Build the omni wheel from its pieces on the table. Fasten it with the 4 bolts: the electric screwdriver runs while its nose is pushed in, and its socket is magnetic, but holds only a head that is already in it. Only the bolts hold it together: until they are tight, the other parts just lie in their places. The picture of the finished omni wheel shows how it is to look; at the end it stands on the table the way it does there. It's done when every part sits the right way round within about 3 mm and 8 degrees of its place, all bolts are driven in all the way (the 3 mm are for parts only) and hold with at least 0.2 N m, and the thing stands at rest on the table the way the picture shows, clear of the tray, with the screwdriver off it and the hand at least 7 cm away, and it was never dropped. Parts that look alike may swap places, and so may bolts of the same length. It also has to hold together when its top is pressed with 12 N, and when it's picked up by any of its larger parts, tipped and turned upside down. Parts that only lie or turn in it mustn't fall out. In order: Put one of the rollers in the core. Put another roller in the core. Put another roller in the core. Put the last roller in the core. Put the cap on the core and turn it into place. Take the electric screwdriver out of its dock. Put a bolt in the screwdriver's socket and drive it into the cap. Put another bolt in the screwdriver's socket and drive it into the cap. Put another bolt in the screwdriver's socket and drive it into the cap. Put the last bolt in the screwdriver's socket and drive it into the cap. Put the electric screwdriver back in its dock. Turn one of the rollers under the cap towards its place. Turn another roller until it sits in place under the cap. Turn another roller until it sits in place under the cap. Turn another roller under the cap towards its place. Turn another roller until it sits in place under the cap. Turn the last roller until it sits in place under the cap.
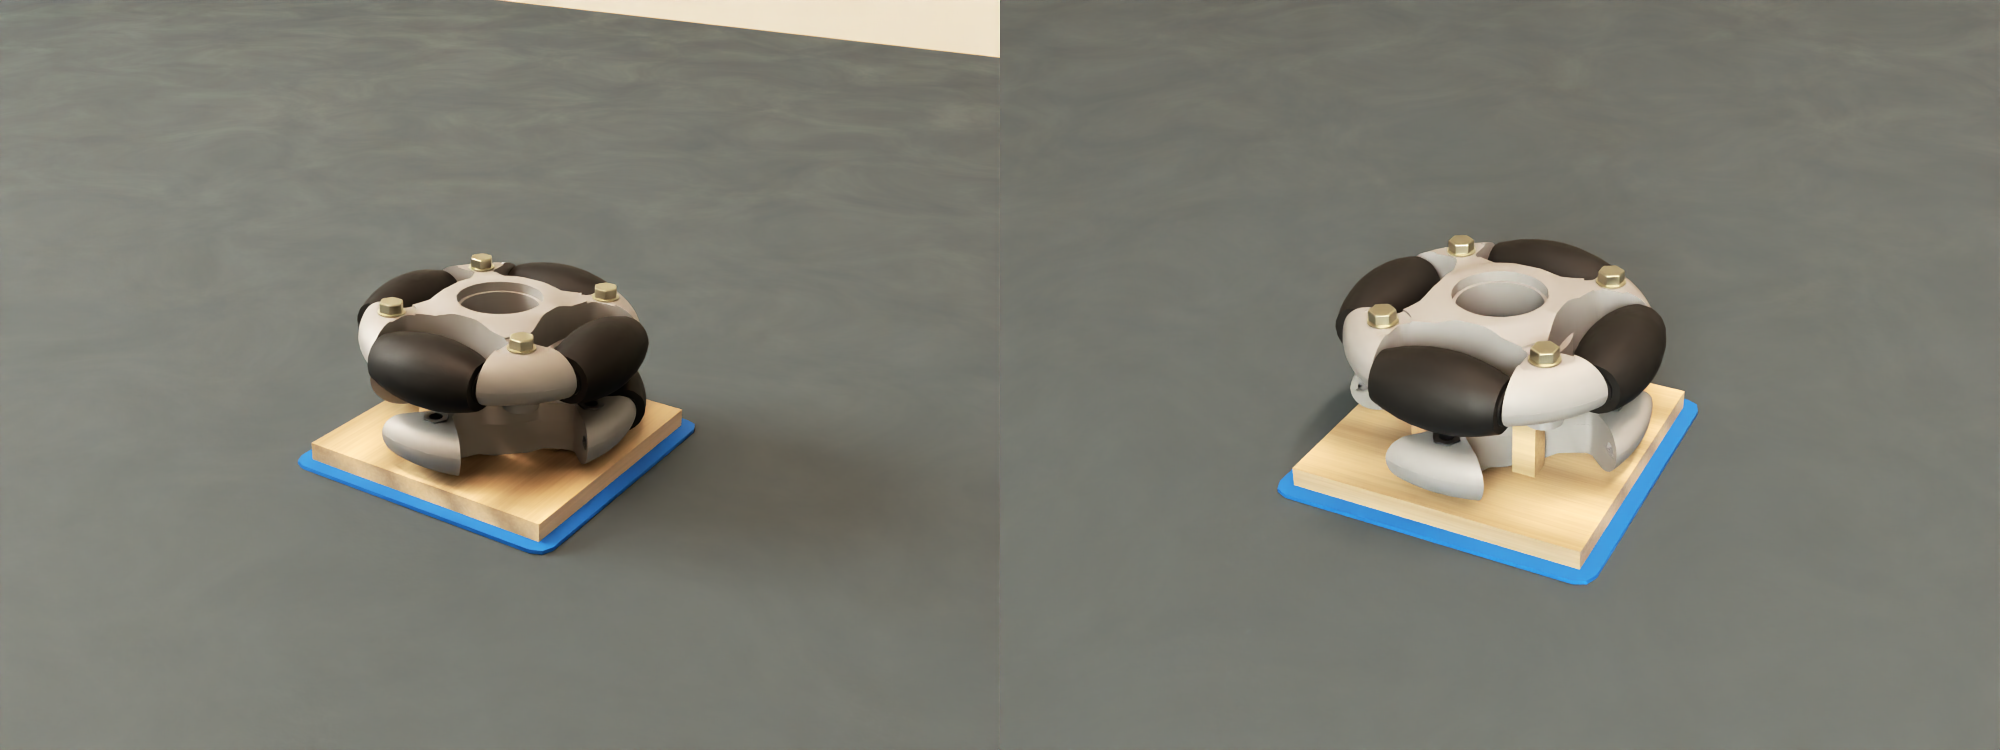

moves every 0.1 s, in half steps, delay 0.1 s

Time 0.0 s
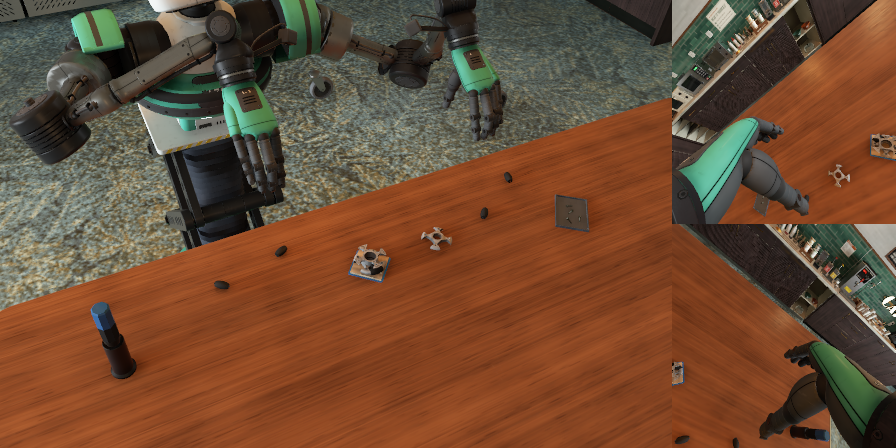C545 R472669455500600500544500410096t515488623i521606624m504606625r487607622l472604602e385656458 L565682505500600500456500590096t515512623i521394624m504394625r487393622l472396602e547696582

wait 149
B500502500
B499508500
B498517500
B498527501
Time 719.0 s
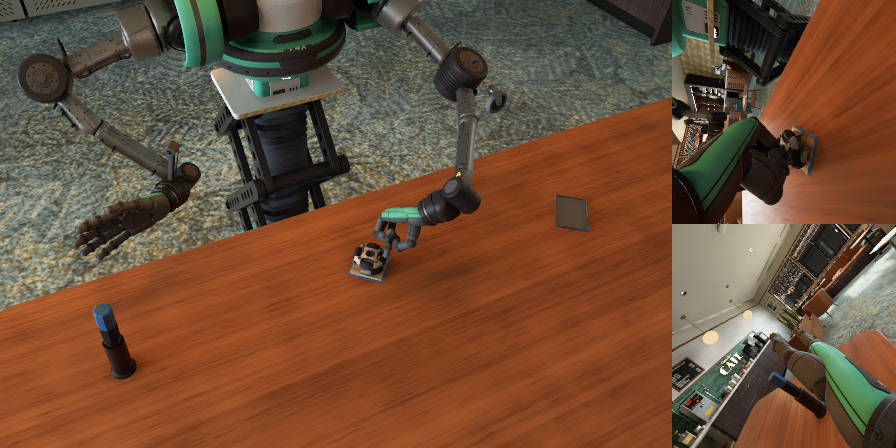C545 R410714450528495404404491472049t569588586i534646593m505657598r477648593l451624582e359670517 L530751479462583460569496427000t521456581i517454624m507456574r490460566l477461560e572688556

L502492500
L502490500
L500480498
L496468499
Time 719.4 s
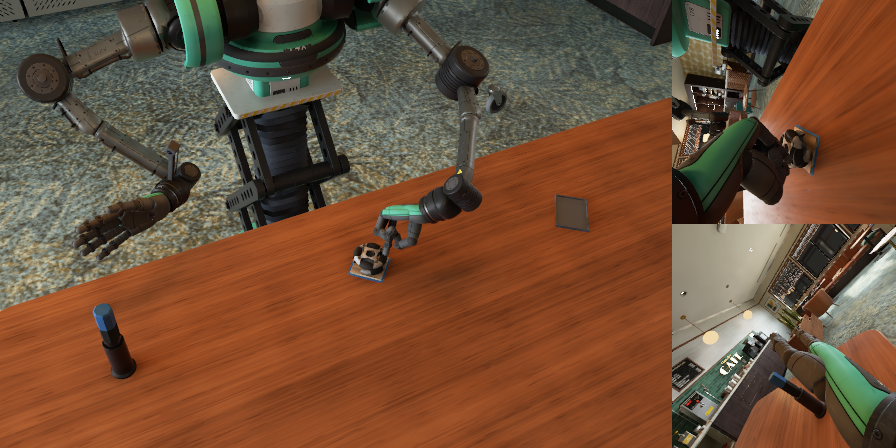C545 R410714450528495404404491472049t569588586i534646593m505657598r477648593l451624582e359670517 L531748479462583460569496427000t521456581i517452625m507456574r490460566l477461560e573687557

L476464499493500507500i500501500
L447472497480500519500
L421484494471500528500
L408492492466500533500
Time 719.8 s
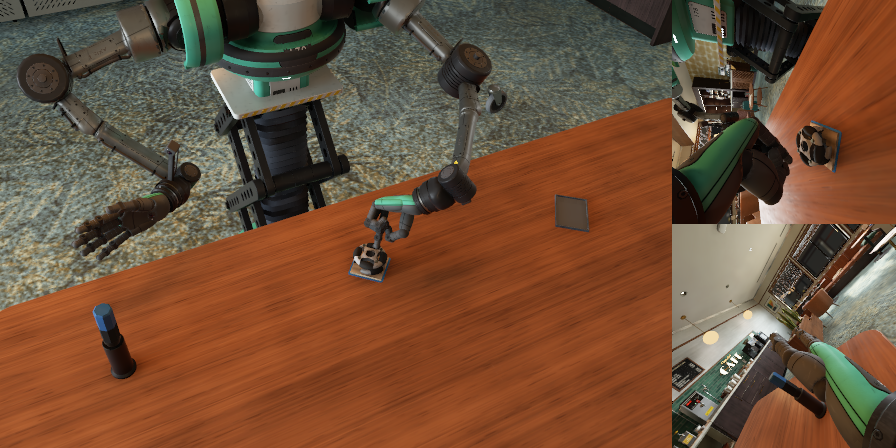C545 R410714450528495404404491472049t569588586i534646593m505657598r477648593l451624582e359670517 L520742477454573450569495428000t521456581i517453624m507456574r490460566l477461560e574689560

L404498488466500533500
L404502488466500533500
L414508489469500528500
L432516491477498521500
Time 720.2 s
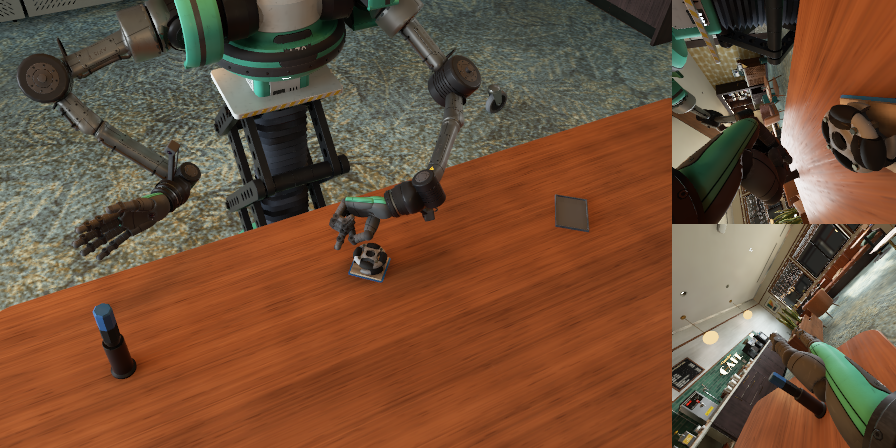C545 R410714450528495404404491472049t569588586i534646593m505657598r477648593l451624582e359670517 L500742474440548436571493429000t521456581i517452624m507456574r490460566l477461560e569699563

L450526490486500514500
L464534489
L474538487
L479536491
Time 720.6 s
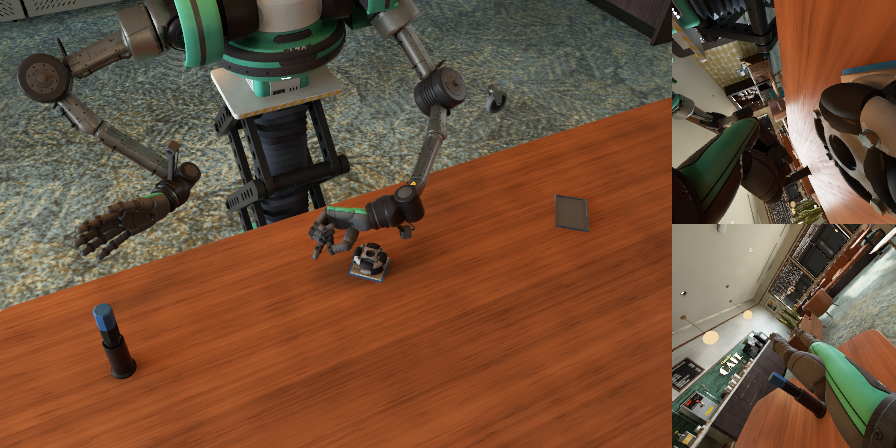C545 R410714450528495404404491472049t569588586i534646593m505657598r477648593l451624582e359670517 L492748471437540433571493430000t521456581i517452624m507456574r490460566l477461560e562704561

L485526496
L494512499
hold
hold
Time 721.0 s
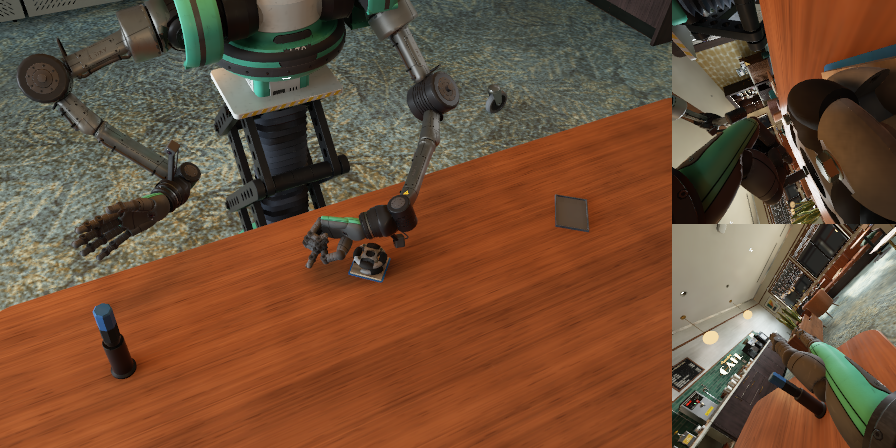C545 R410714450528495404404491472049t569588586i534646593m505657598r477648593l451624582e359670517 L490752471437540433571493430000t521456581i517452624m507456574r490460566l477461560e559705560

hold
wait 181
L502494502
L511480505
L525464509502500498500
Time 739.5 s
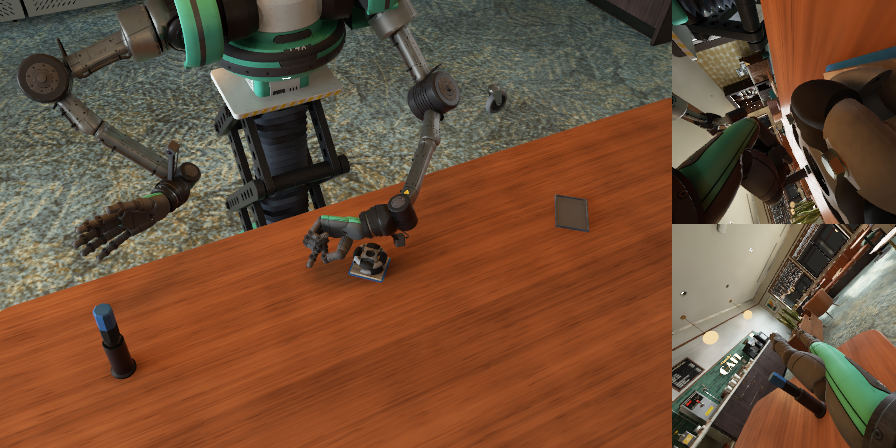C545 R410714450528495404404491472049t569588586i534646593m505657598r477648593l451624582e359670517 L491750471437540433571493430000t521456581i517452624m507456574r490460566l477461560e560705561

L548454516507500495500
L567456517515500488500
L583472515523500479500
L593492514530500470500
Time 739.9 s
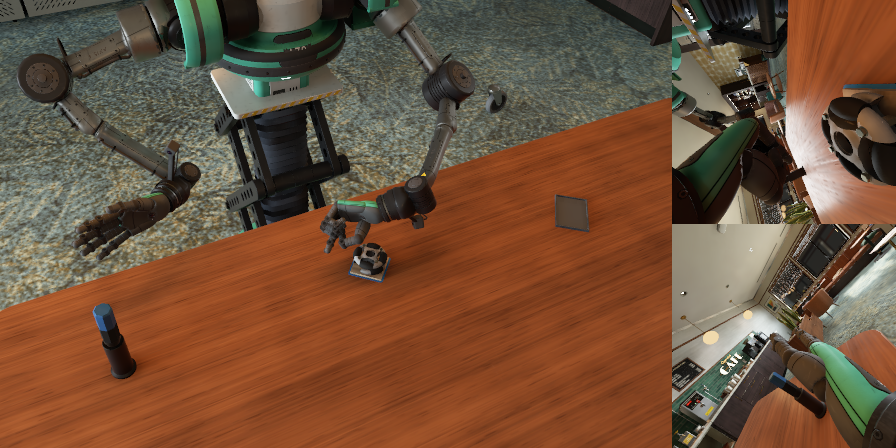C545 R410714450528495404404491472049t569588586i534646593m505657598r477648593l451624582e359670517 L504742475442552437571494429000t521456581i517452624m507456574r490460566l477461560e570697563

L596500512534500467500
L594504512536500467500
L588508511534500469500
L572514509529500472500
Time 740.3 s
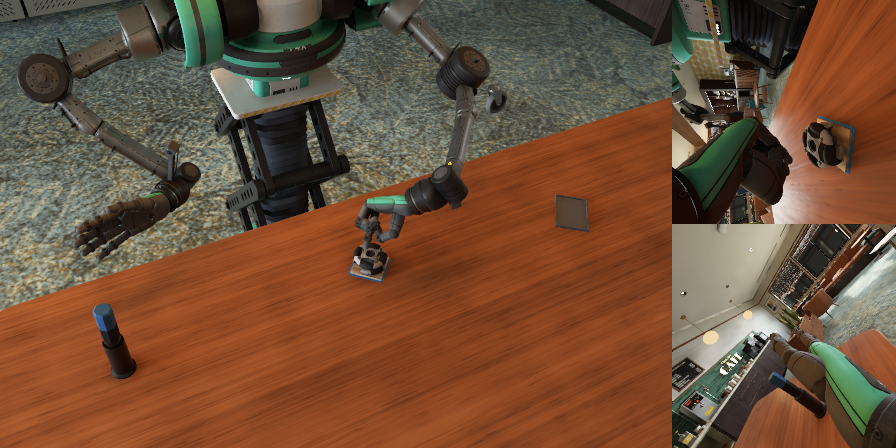C545 R410714450528495404404491472049t569588586i534646593m505657598r477648593l451624582e359670517 L524744478457577453569495428000t521456581i517452624m507456574r490460566l477461560e574688560

L543526504518500484500
L518530502
L504520499
L500510500
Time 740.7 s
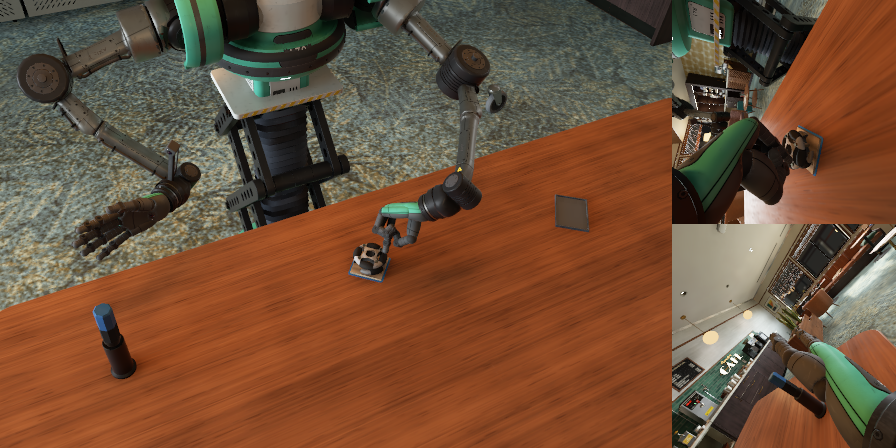C545 R410714450528495404404491472049t569588586i534646593m505657598r477648593l451624582e359671517 L531749479462584460569496428000t521456581i517452624m507456574r490460566l477461560e573687557

L498506500
L498508500
L498510500
L498510502
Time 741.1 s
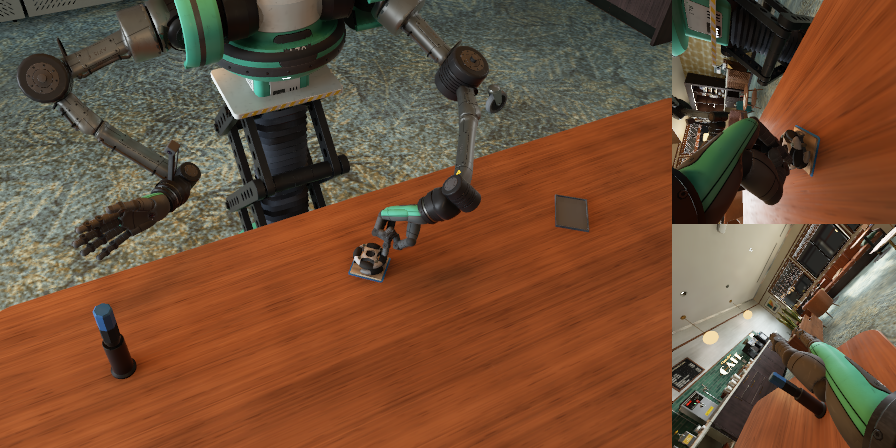C545 R410714450528495404404491472049t569588586i534646593m505657598r477648593l451624582e359670517 L530751479463584460569496428000t521456581i517452624m507456574r490460566l477461560e572688557

hold
hold
hold
hold
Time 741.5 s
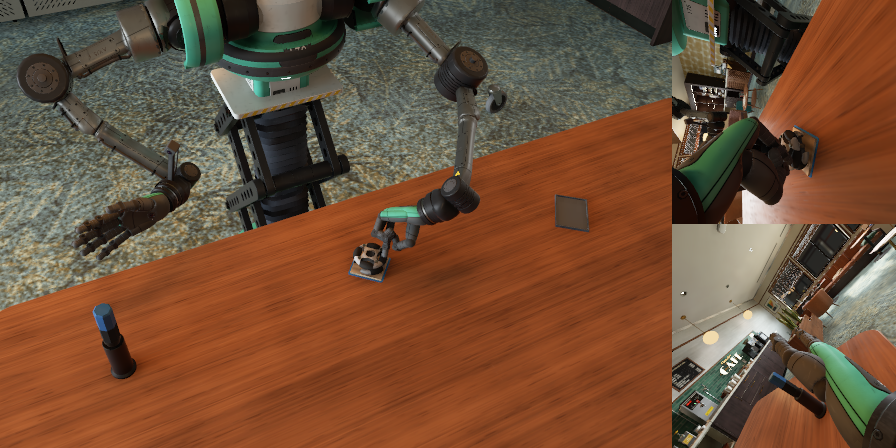C545 R410714450528495404404491472049t569588586i534646593m505657598r477648593l451624582e359670517 L530751479463583460569496428000t521456581i517453624m507456574r490460566l477461560e572688557

hold
hold
hold
L500502500
hold
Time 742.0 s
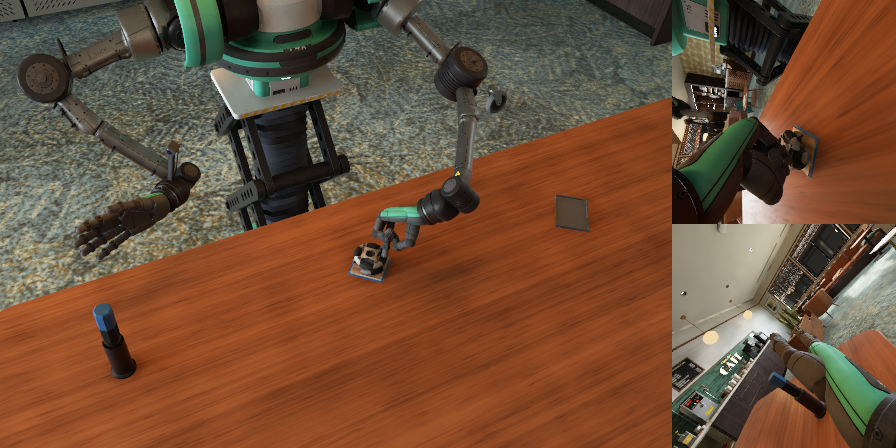C545 R410714450528495404404491472049t569588586i534646593m505657598r477648593l451624582e359670517 L530751479463583460569496428000t521456581i517453624m507456574r490460566l477461560e572688557

L498502500
hold
hold
L500500500i500499500
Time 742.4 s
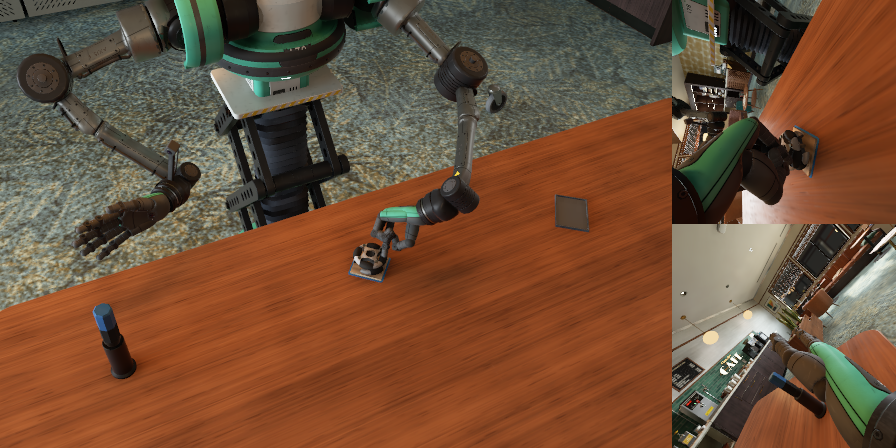C545 R410714450528495404404491472049t569588586i534646593m505657598r477648593l451624582e359670517 L530751479463583460569496428000t521456581i517453624m507456574r490460566l477461560e572688557

L500496500
L502494500i500498501
L502492500i500501500
L500490500i500501500
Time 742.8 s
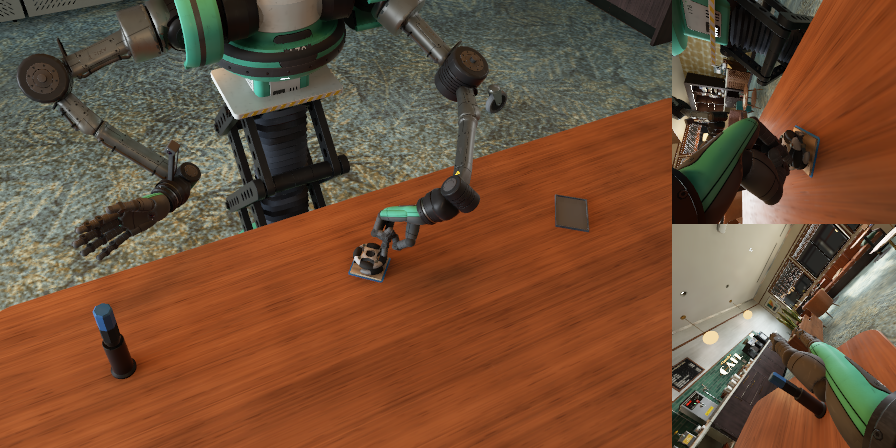C545 R410714450528495404404491472049t569588586i534646593m505657598r477648593l451624582e359670517 L530750479463584460569496428000t521456581i517451625m507456574r490460566l477461560e572687557

L500488500i500501500
L496478501
L492466499498500500500
L467466496489500509500
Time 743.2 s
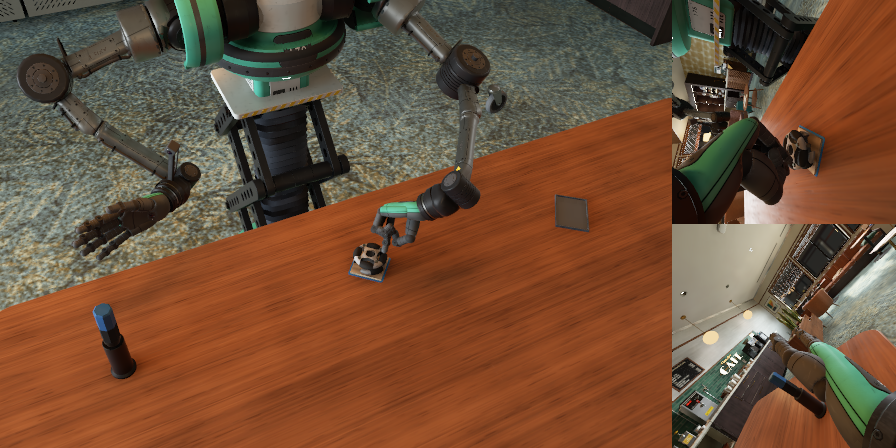C545 R410714450528495404404491472049t569588586i534646593m505657598r477648593l451624582e359670517 L529746479463583459569496428000t521456581i517453624m507456574r490460566l477461560e574686557

L439476494477500523500
L416488491468500530500
L410496490466500533500
L408498488466500533500
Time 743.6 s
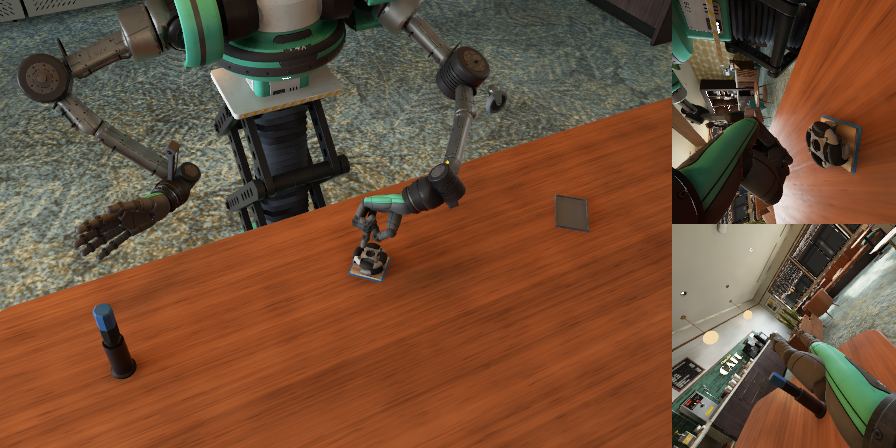C545 R410714450528495404404491472049t569588586i534646593m505657598r477648593l451624582e359670517 L513742476448565444570494429000t521456581i517453624m507456574r490460566l477461560e573692562

L408500488466500533500
L420510488471500526500
L440520490480500519500
L458528487489500511500
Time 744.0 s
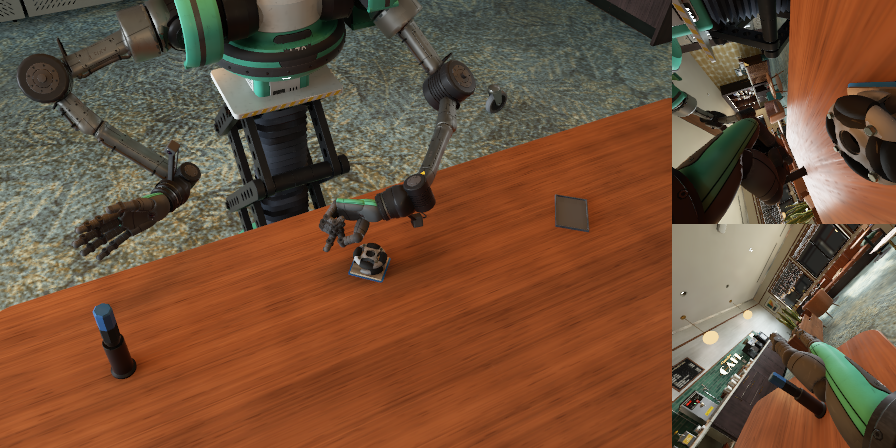C545 R410714450528495404404491472049t569588586i534646593m505657598r477648593l451624582e359670517 L496743473438542434571493430000t521456581i517453624m507456574r490460566l477461560e566701563

L468536488
L476538489
L481534492
L487520496
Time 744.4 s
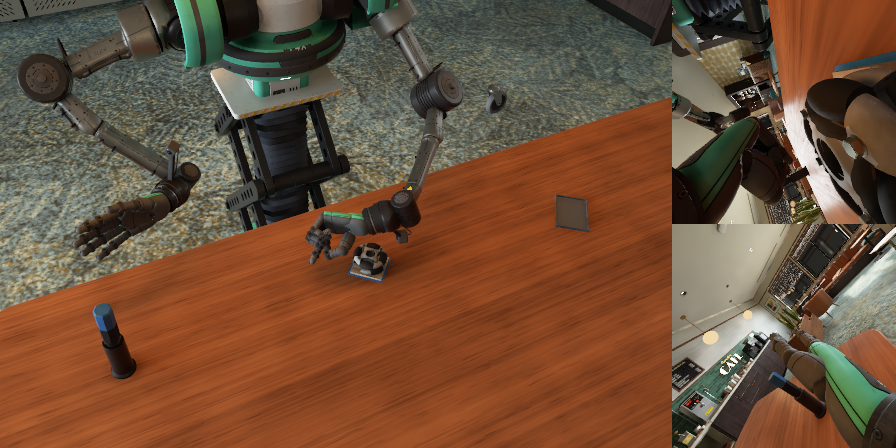C545 R410714450528495404404491472049t569588586i534646593m505657598r477648593l451624582e359670517 L490750471437540433571494430000t521456581i517453624m507456574r490460566l477461560e560705560

L496508499
hold
hold
hold
hold
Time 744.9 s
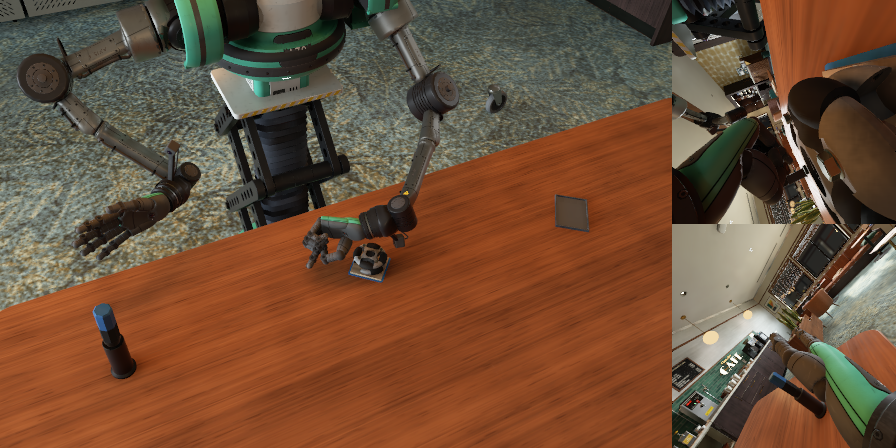C545 R410714450528495404404491472049t569588586i534646593m505657598r477648593l451624582e359670517 L490751470438540433571494430000t521456581i517453624m507456574r490460566l477461560e559705560

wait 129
L502492502
L509478505
L522458511
L535442520
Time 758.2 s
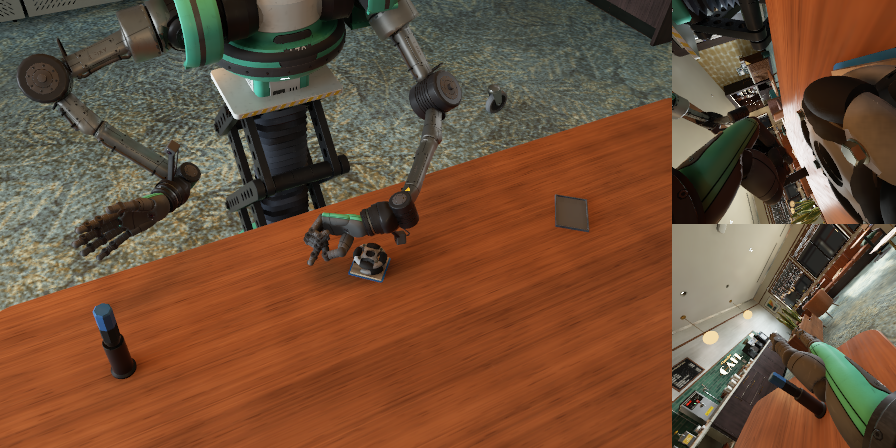C545 R410714450528495404404491472049t569588586i534646593m505657598r477648593l451624582e359670517 L492747472438540433571494430000t521456581i517453624m507456574r490460566l477461560e562704562

L550438526
L565452534500500500500
L576470541
L581482546
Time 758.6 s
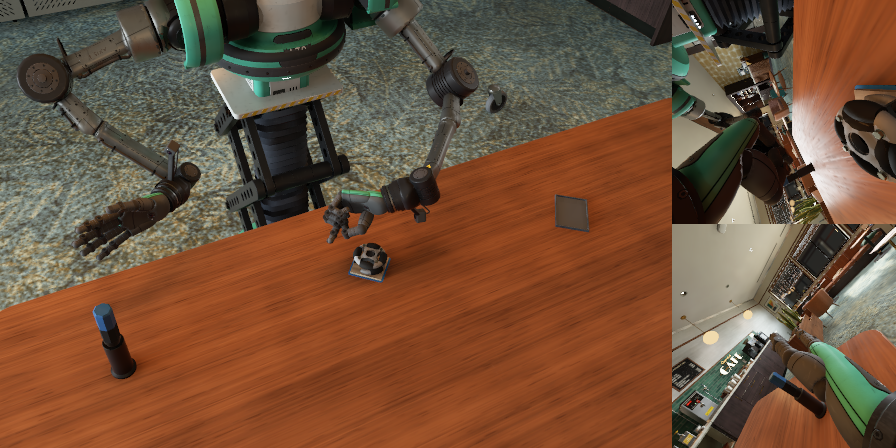C545 R410714450528495404404491472049t569588586i534646593m505657598r477648593l451624582e359670517 L507736480438540433572493430000t521456581i517453624m507456574r490460566l477461560e573699571

L583486548
L581490550
L583490550
L585490547
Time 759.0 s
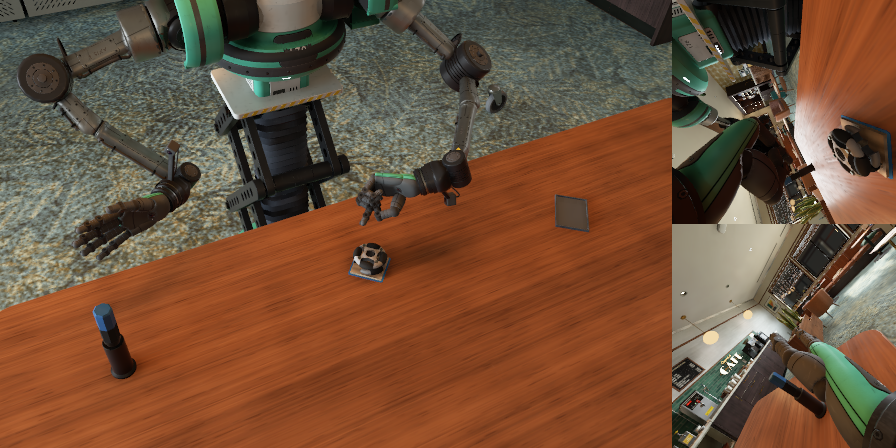C545 R410714450528495404404491472049t569588586i534646593m505657598r477648593l451624582e359670517 L522734489438540433571493430000t521456581i517453624m507456574r490460566l477461560e581695583

L587488545
L587488547
L587490547
L585492547
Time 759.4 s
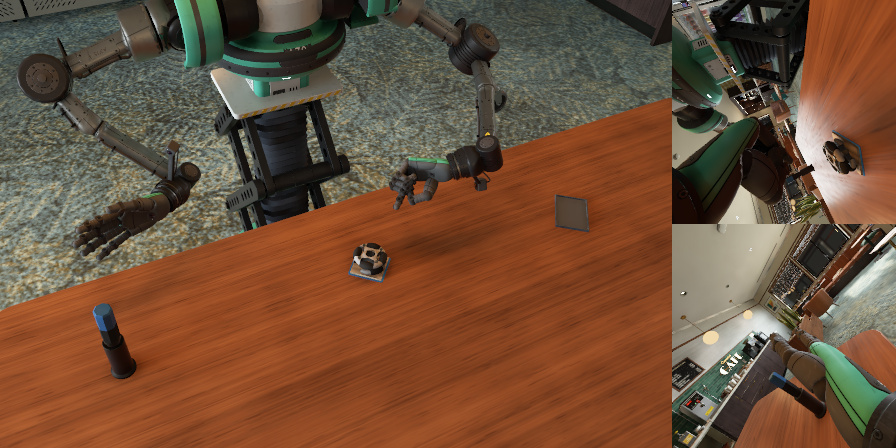C545 R410714450528495404404491472049t569588586i534646593m505657598r477648593l451624582e359670517 L541732499438540432571493430000t521456581i517453624m507456574r490460566l477461560e586690593

L583492546
L583488546
L576488542
L561492532
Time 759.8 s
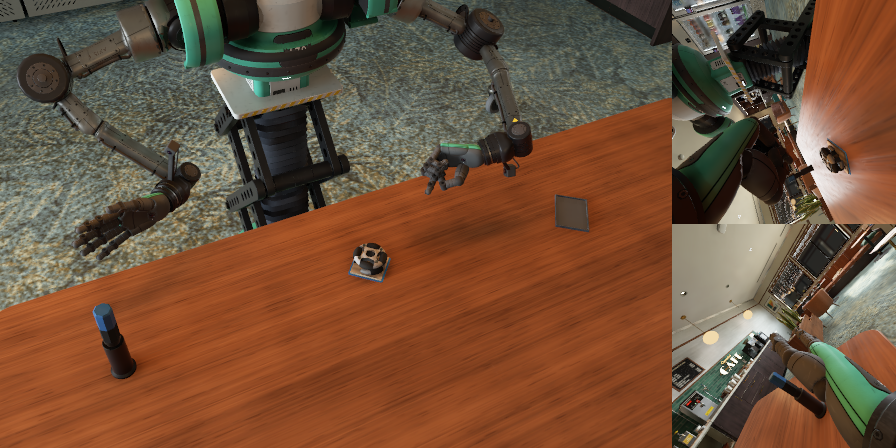C545 R410714450528495404404491472049t569588586i534646593m505657598r477648593l451624582e359670517 L558729509438540432571493430000t521456581i517453624m507456574r490460566l477461560e589684601

L541496521
L519500510
L504500503
hold
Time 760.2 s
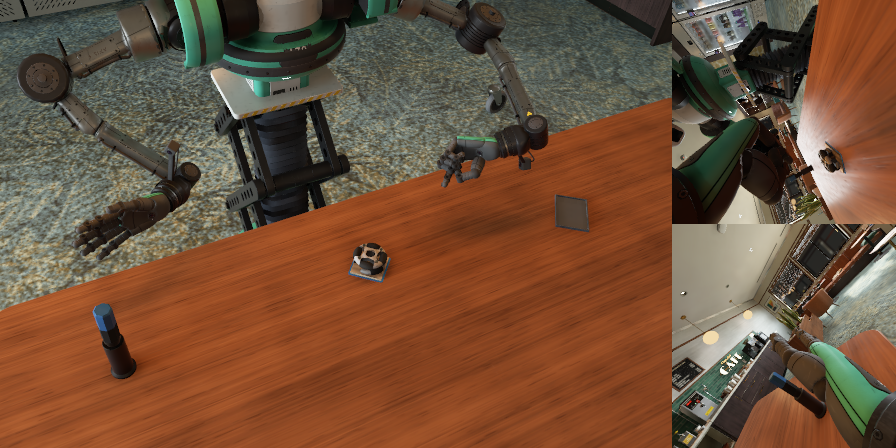C545 R410714450528495404404491472049t569588586i534646593m505657598r477648593l451624582e359670517 L564729512438540433571493430000t521456581i517453624m507456574r490460566l477461560e589683602

hold
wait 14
Rt500500501i499499502
Rt497496504i493485516m500489512r500497504
Rt484485509i486455532m498447529r503469524l503488512
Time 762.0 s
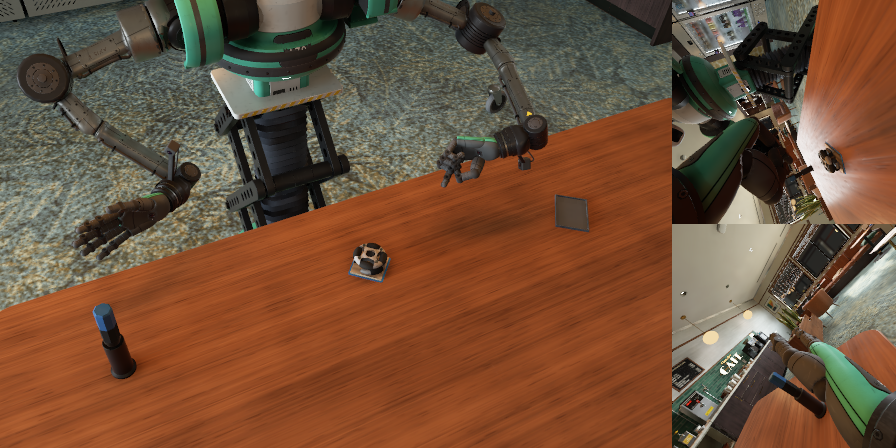C545 R410714450528495404404491472047t568587588i533643598m505655600r477648594l451624582e359670517 L564729512438540433571493430000t521456581i517453624m507456574r490460566l477461560e590683602

Rt469472504i485425531m499403511r509419521l513452523
Rt460464492i490421513m501402470r512399483l524422501
Rt470470486i497448500m502439449r510426451l523430469
Rt485482490i500477496r504470452l509460457
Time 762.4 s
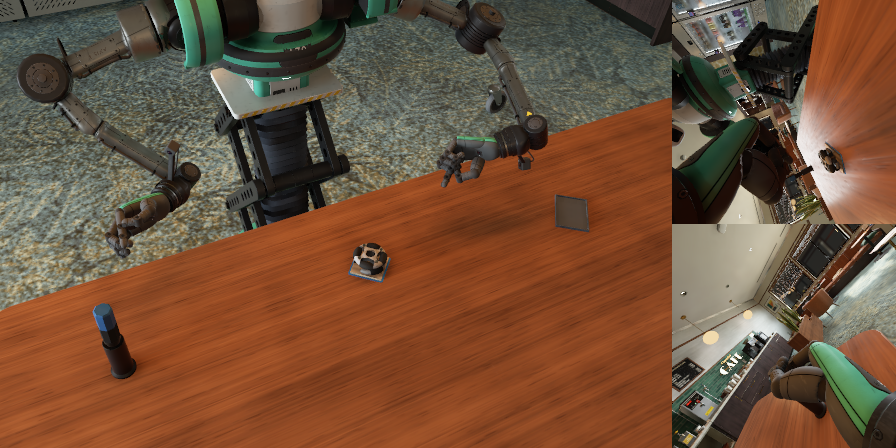C545 R410714450528495404404491472000t527548586i517552626m506545582r490541579l472541578e359670517 L564729512438540433571493430000t521456581i517453624m507456574r490460566l477461560e590683602

Ri500496499r501496478l504490472
Rt498498498i500497499m500499496r500499494l504500494
Rt498499499r500500498l502500497
Rt499499499i500498499
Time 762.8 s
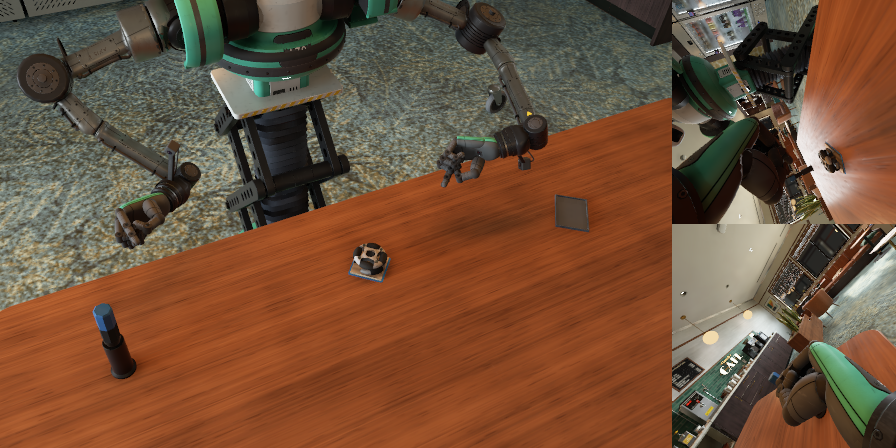C545 R410714450528495404404491472000t523545582i517549625m506543574r490540567l478538562e359670517 L564729512438540433571493430000t521456581i517453624m507456574r490460566l477461560e590683602

R504496499498498500500t498499498
R510492497494496501500
R515488494490492501500i500498500
R523484493486490500500
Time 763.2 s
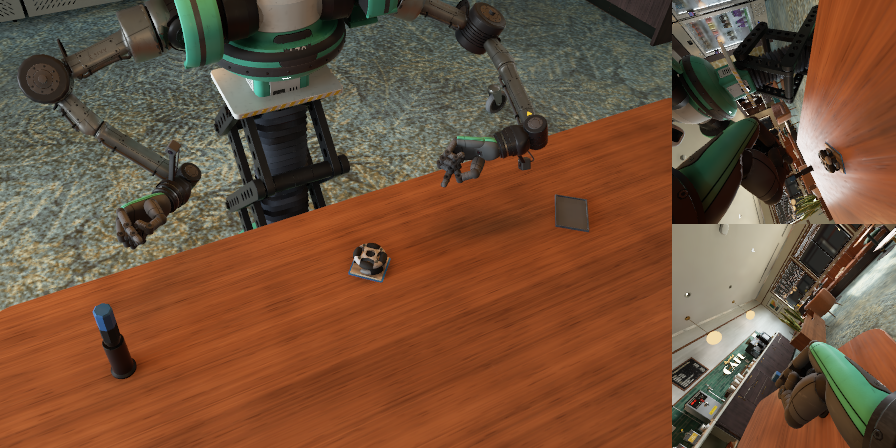C545 R412713450531492405405490470000t521544580i517548624m506543574r490540566l478538560e359672517 L564729512438540433571493430000t521456581i517453624m507456574r490460566l477461560e590683602

R531478492482486500500e505514495
R539472491478484501500i500501500
R545468492474482503500
R554464497471480506500
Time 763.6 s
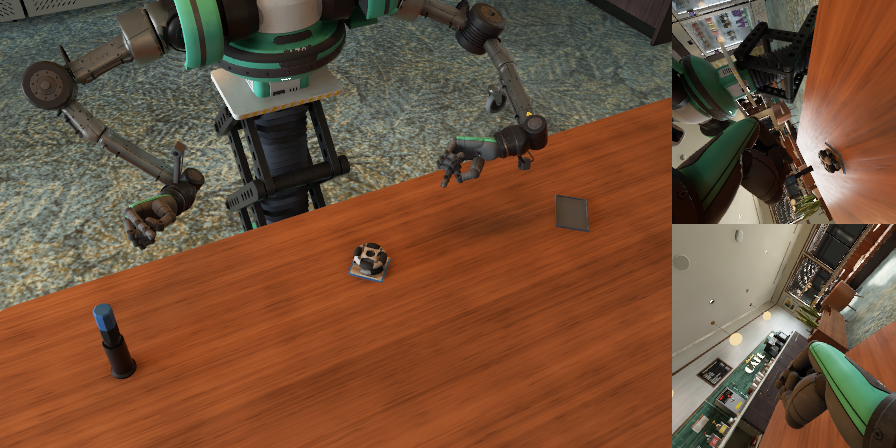C545 R420707448541478412409484461000t521544580i517547624m506543574r490540566l478538560e360676517 L564729512438540433571493430000t521456581i517453624m507456574r490460566l477461560e590683602

R561460502467478506500
R568456507463476507500
R575456514461474509500
R582456524457472514500
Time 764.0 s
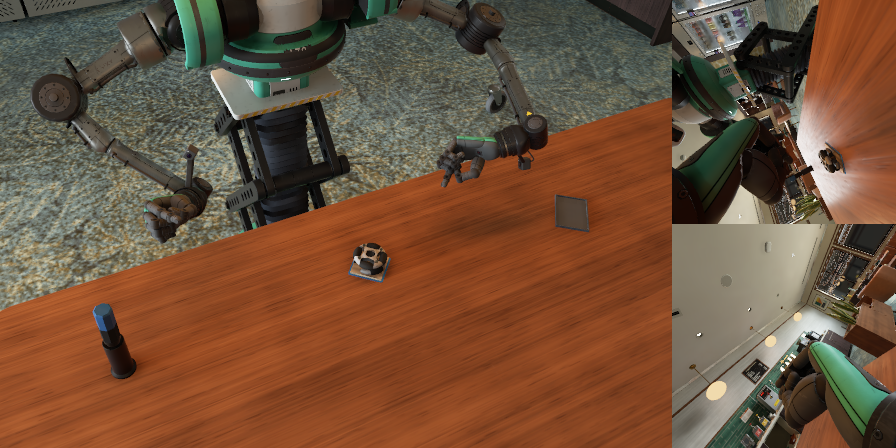C545 R435697450557459429418468453000t521544580i517548624m506543574r490540566l478538560e364684517 L564729512438540433571493430000t521456581i517453624m507456574r490460566l477461560e590683602

R585456533454472516500e527532488
R590460543450472517500
R596466552446474519500
R599476562442474522500
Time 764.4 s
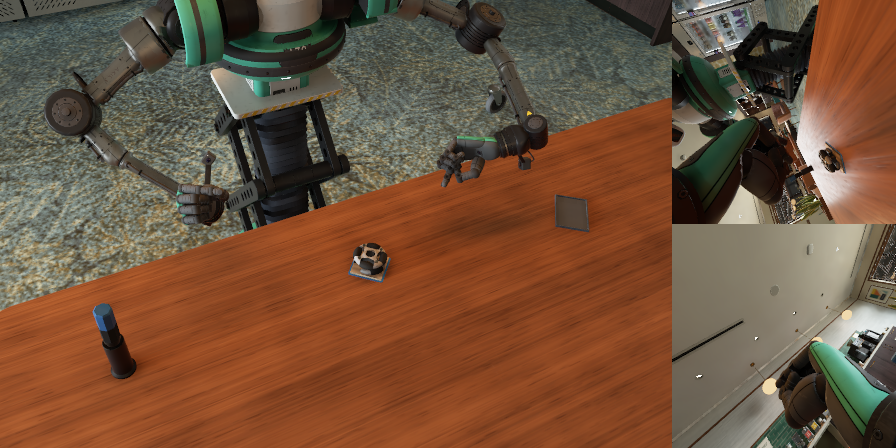C545 R455688460574447458432441455000t521544580i517548624m506543574r490540566l478538560e370692514 L564729512438540433571493430000t521456581i517453624m507456574r490460566l477461560e589683602

R602484569441476524500
R605494577439478526500
R606504583437480526500
R604518583435482527500e552530479
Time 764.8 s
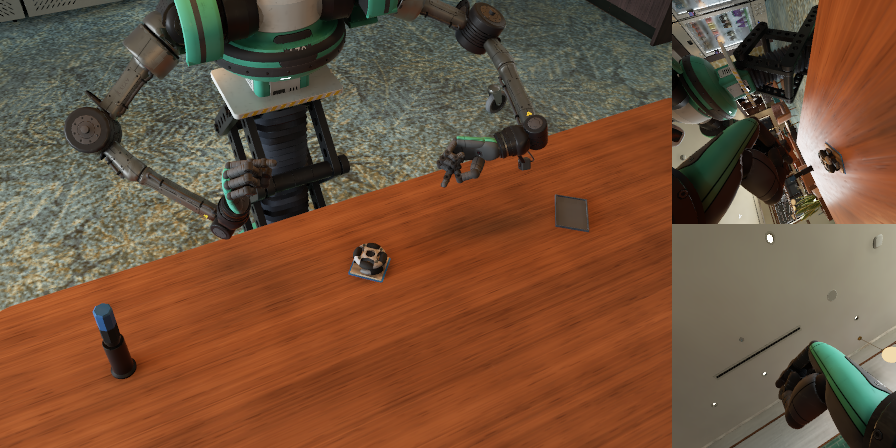C545 R478687477587450494450416478000t521544580i517548624m506543574r490540566l478538560e380699510 L564729512438540433571493430000t521456581i517453624m507456574r490460566l477461560e590683602

R602532584433484529500
R599542580431486529500e556522479
R594552572429488527500
R591562565429490525500e559514476
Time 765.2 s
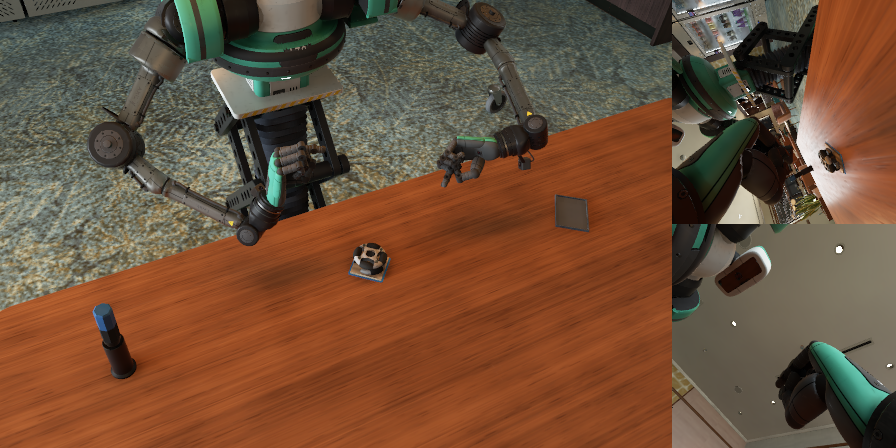C545 R499696495593472523468407519000t521544580i517548624m506543574r490540566l478538560e392704505 L564729512438540433571493430000t521456581i517453624m507456574r490460566l477461560e589683602

R586570555430492523500
R582574544430494521500e558506478
R575574533430496521500
R571574521434498519500e554498481
